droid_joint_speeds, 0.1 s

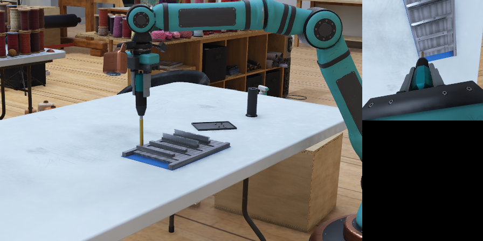R joints -41 24 69 0 87 -46, 694 539 198, -1 -1 -100, -100 5 1, 34. Base. Camera -409 1958 572, 54 -80 -25, -83 -56 2

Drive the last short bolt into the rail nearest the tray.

[0.00, 0.01, 0.01, 0.00, -0.01, 0.00, 1.00, 0.000, 0.000, 0.00]
